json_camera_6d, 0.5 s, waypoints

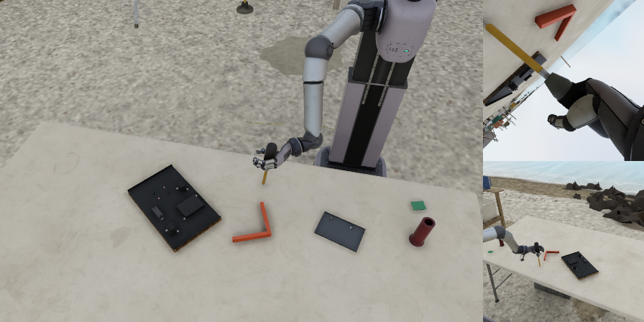R 56 -12 1286, -97 -11 23, -23 77 -60, 34, tips 13 16 104, 18 62 105, 4 63 106, -10 64 102. Base. Camera 1125, -1 -65 -76
{"arm": {"position": [0.056, -0.012, 1.286], "rotation": [0.110, 0.631, 0.768, -0.227, 0.768, -0.598], "gripper": 0.034, "thumb": [0.013, 0.016, 0.104], "index": [0.018, 0.062, 0.105], "middle": [0.004, 0.063, 0.106], "ring": [-0.010, 0.064, 0.102]}, "base": [0.000, 0.000, 0.000]}

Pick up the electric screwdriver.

{"arm": {"position": [0.054, -0.011, 1.285], "rotation": [0.126, 0.641, 0.757, -0.226, 0.761, -0.608], "gripper": 0.025, "thumb": [0.013, 0.020, 0.105], "index": [0.018, 0.057, 0.105], "middle": [0.004, 0.057, 0.106], "ring": [-0.010, 0.059, 0.102]}, "base": [0.000, 0.000, 0.000]}
